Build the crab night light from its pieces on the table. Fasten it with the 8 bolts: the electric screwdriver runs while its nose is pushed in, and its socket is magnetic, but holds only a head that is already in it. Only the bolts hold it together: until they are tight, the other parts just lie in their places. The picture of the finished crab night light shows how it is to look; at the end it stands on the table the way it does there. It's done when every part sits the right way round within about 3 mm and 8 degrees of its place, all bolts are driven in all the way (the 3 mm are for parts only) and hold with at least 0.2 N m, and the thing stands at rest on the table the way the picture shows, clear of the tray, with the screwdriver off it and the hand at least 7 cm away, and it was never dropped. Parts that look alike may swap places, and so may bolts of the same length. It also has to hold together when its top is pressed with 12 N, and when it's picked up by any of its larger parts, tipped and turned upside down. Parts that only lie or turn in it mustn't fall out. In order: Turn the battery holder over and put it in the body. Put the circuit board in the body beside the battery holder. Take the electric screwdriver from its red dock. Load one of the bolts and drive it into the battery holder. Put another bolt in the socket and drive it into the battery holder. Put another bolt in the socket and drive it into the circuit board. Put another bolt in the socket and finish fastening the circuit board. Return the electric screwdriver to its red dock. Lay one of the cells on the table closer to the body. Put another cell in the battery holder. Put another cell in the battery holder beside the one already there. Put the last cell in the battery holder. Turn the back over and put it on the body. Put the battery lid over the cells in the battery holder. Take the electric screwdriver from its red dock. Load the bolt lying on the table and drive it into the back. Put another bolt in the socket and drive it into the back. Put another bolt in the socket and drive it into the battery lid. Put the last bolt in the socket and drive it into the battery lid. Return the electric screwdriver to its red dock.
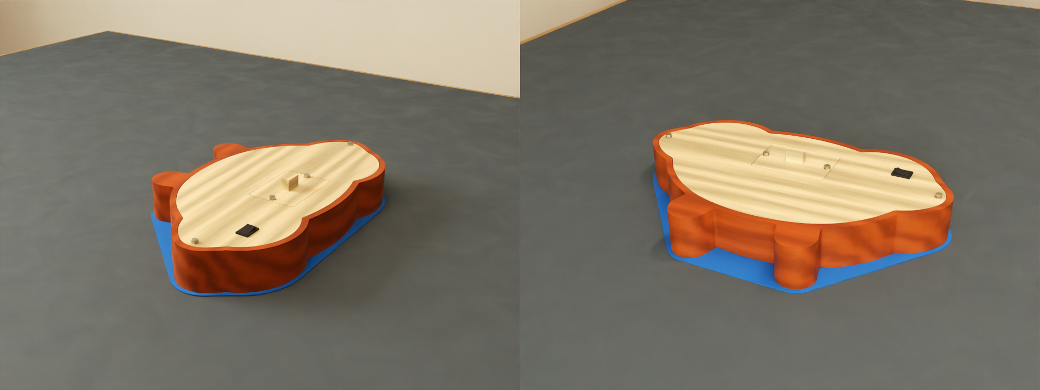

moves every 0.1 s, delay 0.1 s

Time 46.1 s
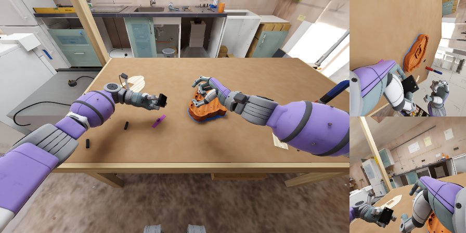C551 R516577340415549520506471595036t515512611i515582613m506544574r490540566e613557260 L489589343586468459453420464022t517479606i517428608m506455563r490457556e421572280 E500550

R480511504 L522496497486493494500
R483510504e488511510 L518496498488493495500
R484510504 L514498499492495497500
R484509504 L509498499495497498500t499496499
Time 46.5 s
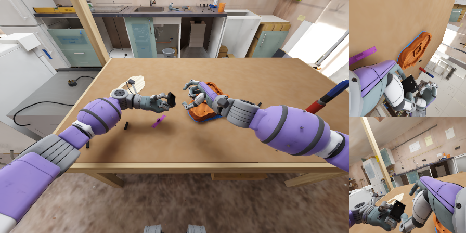C550 R507581342415549522508471595036t515512611i515582613m506544574r490540566e605563263 L497586343585454475449418476022t517479606i517428608m506455563r490457556e419577277 E500550

R486508503
R490505502
R495502501 Lt500496499
R498501500
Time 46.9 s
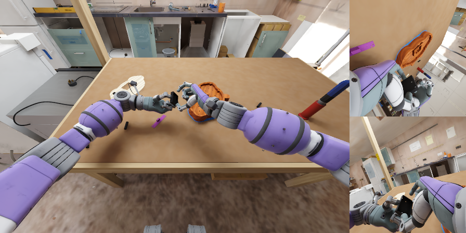C550 R501584343415549522508471595036t515512611i515582613m506544574r490540566e600567266 L500585343585452479448418478022t516478606i517428608m506455563r490457556e419578276 E500550

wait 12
Li501505498
hold
hold
hold
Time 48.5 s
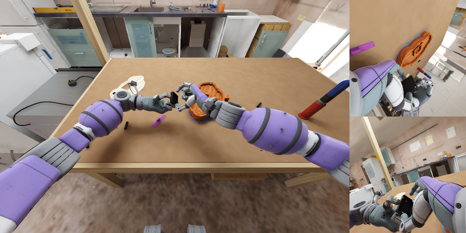C551 R501585343415549521506471595036t515512611i515582613m506544574r490540566e601568267 L500586342585452481448418477022t516479606i517428608m506455563r490457556e421579275 E500550

Lt501496499
hold
hold
hold
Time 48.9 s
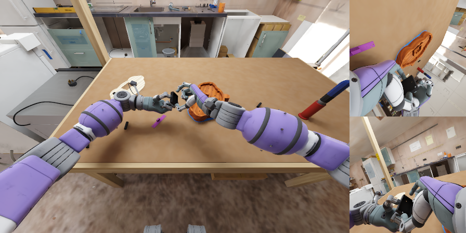C551 R501585343415549521506471595036t515512611i515582613m506544574r490540566e601568267 L500586342585452481448418477022t517479606i517428608m506455563r490457556e421579275 E500550

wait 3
R499501500
R496502500
R494503500500499500500
R493504501
R494503501
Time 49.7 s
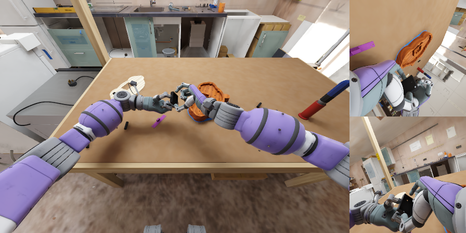C551 R500586343415549520506471595036t515512611i515582613m506544574r490540566e600568268 L500586342585452481448418477022t517479606i517428608m506455563r490457556e421579275 E500550

hold
R500500500501500500500
Rt500503496i500497496
Rt501505495i501495495
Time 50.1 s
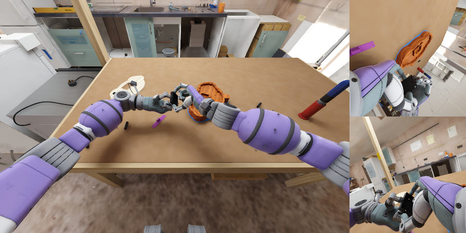C550 R497586344415549521507470595036t515512611i515582613m506544574r490540566e597569267 L500585343585452479448418478022t517479606i517428608m506455563r490457556e419578276 E500550

Ri501495496 Lt500496499
Rt501505498i501496498
Rt500501500i500500499
Rt500502500i500497499m500500498r500500498
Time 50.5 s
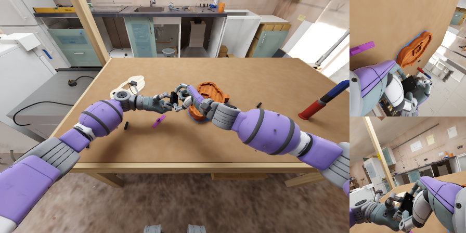C550 R497586344415549521507470595029t516517607i516578608m506544574r490540566e597569267 L500585343585452479448418478022t517479606i517428608m506455563r490457556e419578276 E500550

Rt500503500i500496499m500500497r500500497
Rt500504499m500500497
Rt501505499i501495499m500500497r500500497
Rm500500497r500500497
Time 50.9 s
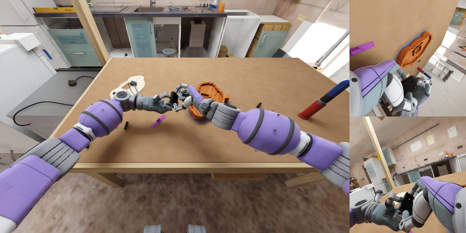C551 R498587343415549520505470595028t516517607i516577608m506544572r490540564e599570268 L500586342585452481448418477022t517479606i517428607m506455563r490457556e421579275 E500550

Rt500505499m500500497
Rm500500497r500500497
Rm500500497
Rm500500497r500501498
Rm500500497r500501498
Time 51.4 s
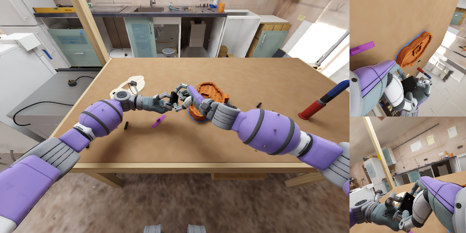C551 R498587343415549520505470595028t516517607i516577608m506544567r490540559e599570268 L500586342585452480448418477022t517479606i517428607m506455563r490457556e421579275 E500550

Lt500498499i500503499
Rr500501499 Lt500499500i500501500
Lt500501500i500499500
Lt500502500i500498500
Lt499503500i500498500
